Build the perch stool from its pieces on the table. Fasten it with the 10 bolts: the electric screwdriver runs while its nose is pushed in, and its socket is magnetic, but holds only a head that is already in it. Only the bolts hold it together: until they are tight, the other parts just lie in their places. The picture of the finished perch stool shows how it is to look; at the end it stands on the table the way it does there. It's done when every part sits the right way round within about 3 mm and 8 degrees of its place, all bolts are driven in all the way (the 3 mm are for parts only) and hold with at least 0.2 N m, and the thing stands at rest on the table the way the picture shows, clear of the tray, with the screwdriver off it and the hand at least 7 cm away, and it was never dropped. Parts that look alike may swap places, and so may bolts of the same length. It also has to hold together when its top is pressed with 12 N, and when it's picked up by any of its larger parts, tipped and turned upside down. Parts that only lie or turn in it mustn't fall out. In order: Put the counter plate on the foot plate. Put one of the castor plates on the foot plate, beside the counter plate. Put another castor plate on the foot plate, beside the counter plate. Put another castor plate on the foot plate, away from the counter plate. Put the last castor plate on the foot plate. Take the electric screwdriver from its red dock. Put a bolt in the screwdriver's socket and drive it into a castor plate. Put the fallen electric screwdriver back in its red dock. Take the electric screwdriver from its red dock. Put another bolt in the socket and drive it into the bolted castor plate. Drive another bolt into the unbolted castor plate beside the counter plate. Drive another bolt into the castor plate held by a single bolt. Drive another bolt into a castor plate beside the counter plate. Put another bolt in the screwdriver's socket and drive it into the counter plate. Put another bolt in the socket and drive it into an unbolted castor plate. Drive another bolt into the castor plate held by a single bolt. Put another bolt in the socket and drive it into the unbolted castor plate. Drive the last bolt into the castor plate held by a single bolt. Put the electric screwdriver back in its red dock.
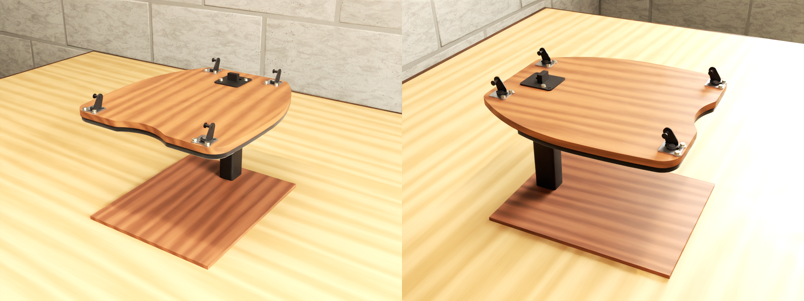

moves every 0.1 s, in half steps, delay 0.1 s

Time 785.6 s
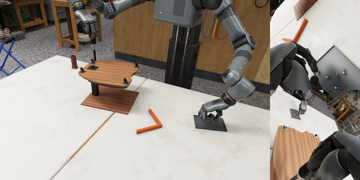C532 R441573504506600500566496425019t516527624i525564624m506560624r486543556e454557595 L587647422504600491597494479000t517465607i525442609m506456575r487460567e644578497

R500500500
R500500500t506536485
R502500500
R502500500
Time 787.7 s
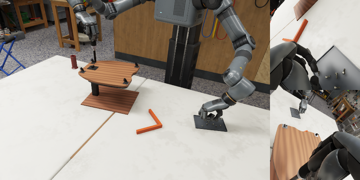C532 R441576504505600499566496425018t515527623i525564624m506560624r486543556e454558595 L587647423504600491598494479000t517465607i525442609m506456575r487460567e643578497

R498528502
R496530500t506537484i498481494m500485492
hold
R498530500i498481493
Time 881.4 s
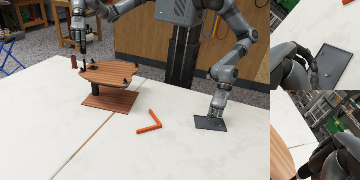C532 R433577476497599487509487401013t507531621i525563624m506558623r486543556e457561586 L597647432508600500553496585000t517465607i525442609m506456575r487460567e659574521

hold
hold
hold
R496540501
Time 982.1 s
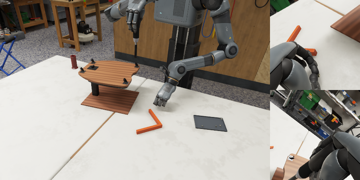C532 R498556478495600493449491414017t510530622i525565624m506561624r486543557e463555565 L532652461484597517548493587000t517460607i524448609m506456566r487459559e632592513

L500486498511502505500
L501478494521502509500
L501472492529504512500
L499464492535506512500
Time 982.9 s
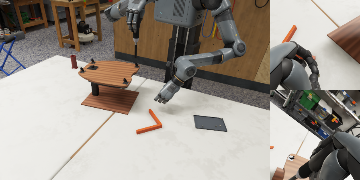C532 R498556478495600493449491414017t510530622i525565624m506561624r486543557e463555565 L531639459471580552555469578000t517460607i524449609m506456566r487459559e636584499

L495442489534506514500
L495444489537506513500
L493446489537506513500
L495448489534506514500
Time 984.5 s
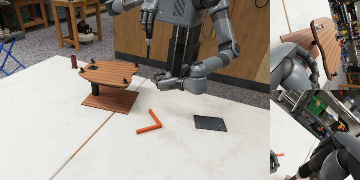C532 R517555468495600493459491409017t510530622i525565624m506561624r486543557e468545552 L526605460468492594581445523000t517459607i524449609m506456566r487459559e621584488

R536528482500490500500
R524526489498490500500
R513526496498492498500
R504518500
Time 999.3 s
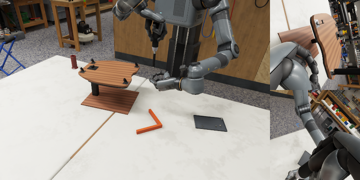C532 R518560465509600498598491484016t509530622i525565624m506560623r486543557e475548547 L525609463468492594581445523000t518463607i525444608m506456574r487460566e621585490

R411492521500524500500t510532487 L516530484479510505500r500500501
R405496522500526500500 L525530477471514504500
R403498520500526500500 L534530472469516506500
R403498520500524500500 L542528469469516508500
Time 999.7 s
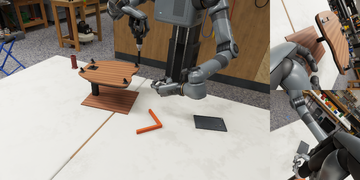C532 R498560469508600496593491465017t511530622i525566624m506560623r486543557e467550556 L530616459477509597585454524000t518465607i525442608m506456575r487460567e619583487

R405500520500524500500t508532487 L547526464469516506500
R407502521500524502500 L547526462467514506500
R403502520500524502500 L545528463467514508500
R403500520500524500500 L545526463469516506500
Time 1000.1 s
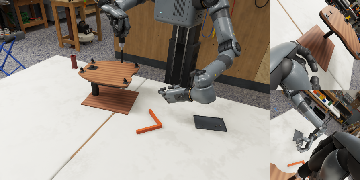C532 R476560473507600494586491449016t510530622i525566624m506560623r486543557e461550565 L541623450487532594590465525000t518466607i525442608m506456575r487460567e619580483

R405498522500526500500 L545524465469516506500
R407500521500526500500 L547524464469516506500
R413506517500524500500 L549522464469516506500
R424512515500524502500 L549520466469514508500
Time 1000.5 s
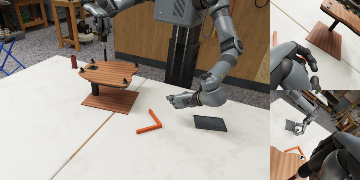C532 R455561477506600493574491433016t510530622i525566624m506560623r486543557e457550572 L551629442496552585595475521000t518466607i525442608m506456575r487460567e620577480

R436512512500524502500 L551520466469514508500
R450510512500522502500t508532487 L552518470469516506500
R465514510500518500500 L554514472469516506500
R481512508500512500500 L556512475469514506500
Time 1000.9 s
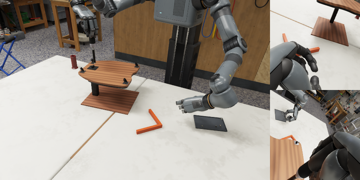C532 R443565479505600492562491422016t510530622i525566624m506560623r486543557e455551576 L563634434501571570598485514000t518466607i525442608m506456575r487460567e625575480

R493504505 L558512475469514506500
L562510475469516506500
L562510475469516506500
L561508477469516508500
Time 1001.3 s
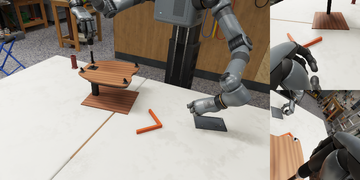C532 R442566480504600492560491421016t510530622i525566624m506560623r486543557e455551577 L576637428504586551600492506000t518466607i525442608m506456575r487460567e632574482

L561508477469516508500
L559508477467514506500
L553510480469514506500
L548512484469514506500
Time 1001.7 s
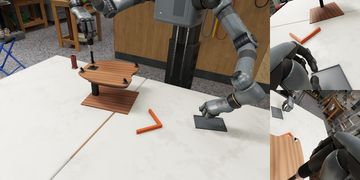C532 R443566480504600492560491421016t510530622i525566624m506560623r486543557e455551577 L589639422503596528600498495000t518466607i525442608m506456575r487460567e639572486

L542514487469514506500
L535518492469516506500
L527522495469516508500
L519522496473514507500
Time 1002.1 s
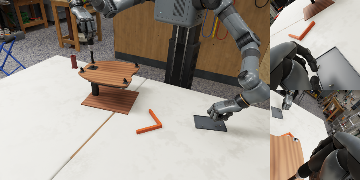C532 R443566480504600492560491421016t510530622i525566624m506560623r486543557e455551577 L597643419499600504599501484000t518466607i525442608m506456575r487460567e645573492

L510522499477510505500
L504516500486506502500
Rt508532487 L502508502494502501500
hold
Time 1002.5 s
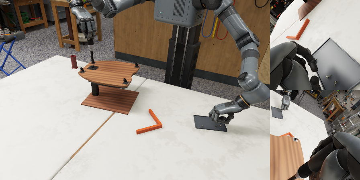C532 R443566480504600492560491421016t510530622i525565624m506560623r486543557e455551577 L598647419497600493598501479000t518466607i525442608m506456575r487460567e646574495

hold
hold
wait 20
Rt509532487
hold
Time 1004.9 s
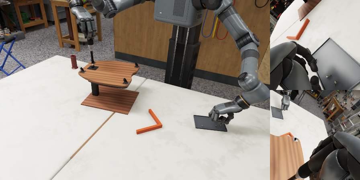C532 R443566480504600492560491421016t509530622i525565624m506560623r486543557e455551577 L598647419497600493598502479000t518466607i525442608m506456575r487460567e646574495

hold
Rm500488494
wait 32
R500500504
R498510516
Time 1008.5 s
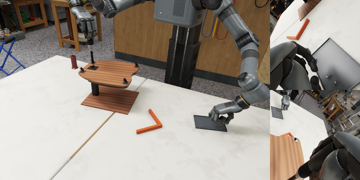C532 R442566480504600492560491421016t510530622i525566624m506560623r486543557e455551577 L598647419497600493598502479000t518466607i525442608m506456575r487460567e646574495

R498518520
R499520512502500502500
R500518500
R501512494
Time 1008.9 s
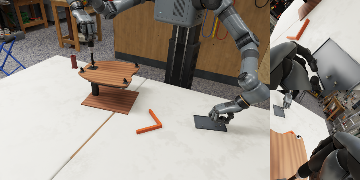C532 R442571482503600493560492421016t510530622i525566624m506560623r486543557e455554580 L598647419497600492598501479000t518466607i525442608m506456575r487460567e646574495

R501506494
hold
R502500500
hold
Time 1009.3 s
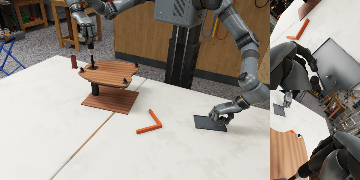C532 R442572481503600493560492421016t510530622i525566624m506560623r486543557e456554579 L598647419497600493598502479000t518466607i525442608m506456575r487460567e646574495

hold
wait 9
R502498500
R502500498
hold
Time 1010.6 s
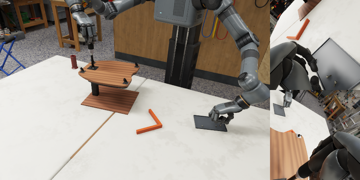C532 R442572481503600493560492421016t510530622i525566624m506560623r486543557e456554579 L598647419497600493598502479000t518466607i525442608m506456575r487460567e646574495

R502500500
hold
R502500500
R500500500
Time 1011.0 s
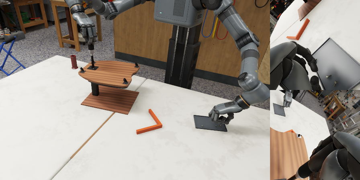C532 R442573481503600493560492421016t510530622i525566624m506560623r486543557e456555579 L598647419497600493598502479000t518466607i525442608m506456575r487460567e646574495

R500502500
R500502500
R502502500
R502502500
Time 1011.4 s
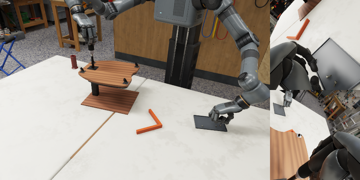C532 R442574481503600493560492421016t510530622i525565624m506560623r486543557e456555579 L598647419497600493598502479000t518466607i525442608m506456575r487460567e646574495

hold
hold
R500498502
hold
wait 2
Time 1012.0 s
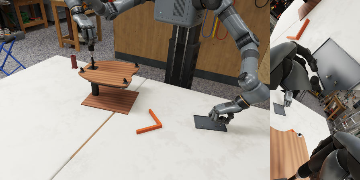C532 R442574481503600493560492421016t510530622i525565624m506560623r486543557e456555579 L598647419497600493598502479000t518466607i525442608m506456575r487460567e646574495

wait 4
R502502500
R502508500
R500512502
R500518502
R500520500
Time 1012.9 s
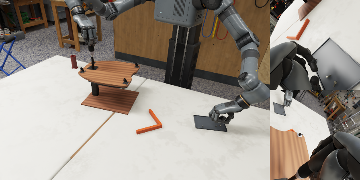C532 R443575481503600492560492421016t509530622i525565623m506560623r486543557e456556580 L598647419497600492598502479000t518466607i525442608m506456575r487460567e646574495

R500522500500500498500
R498524502i498481493
R498528502
R498530500
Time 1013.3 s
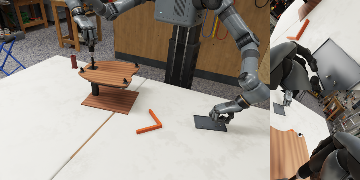C532 R443576481503600491560491421016t508530622i525565623m506560623r486543557e457556580 L598647419497600492598502479000t518466607i525442608m506456575r487460567e646574495

R496532500t512534485i499484495m500487493
R496532500
R496534500
hold
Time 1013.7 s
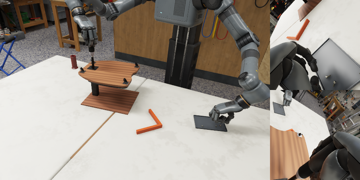C532 R443576481502600491560491421016t509530622i525565623m506560623r486543557e457556580 L598647419497600492598502479000t518466607i525442608m506456575r487460567e646574495

R498534500
hold
R496536500
hold
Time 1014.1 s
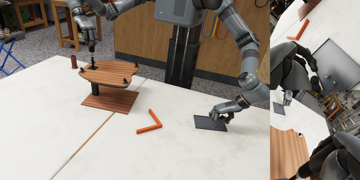C532 R443576481502600491560491421016t509530622i525565623m506560623r486543557e457556580 L598647419496600492598502479000t518466607i525442608m506456575r487460567e646574495

R498534502504500497500
hold
R498536500
R498536500505500495500
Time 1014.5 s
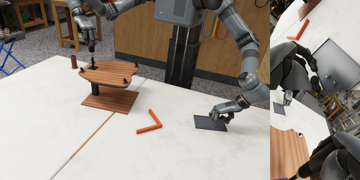C532 R443576481502600491560492421016t509530622i525565624m506560623r486543557e457556580 L598647419497600492598502479000t518466607i525442608m506456575r487460567e646574495

hold
hold
hold
hold
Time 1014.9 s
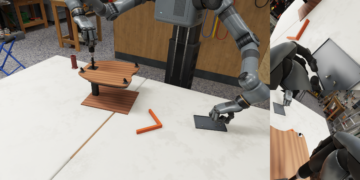C532 R443576481503600492560492421016t509530622i525565624m506560623r486543557e457556580 L598647419497600492598502479000t518466607i525442608m506456575r487460567e646574495

hold
R498536502
hold
hold
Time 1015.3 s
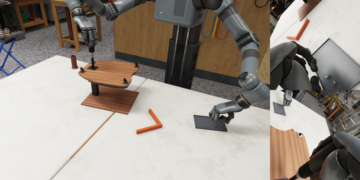C532 R443576481503600492560491421016t509530622i525565624m506560623r486543557e457556580 L598647419497600492598502479000t518466607i525442608m506456575r487460567e646574495

hold
hold
hold
R500536502
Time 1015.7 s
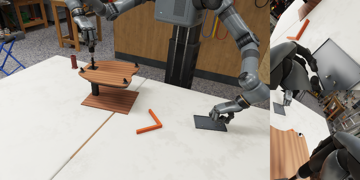C532 R443577481503600492560491421016t509530622i525565624m506560623r486543557e457556580 L598647419497600492598502479000t518466607i525442608m506456575r487460567e646574495

hold
R498536502
hold
R498536500
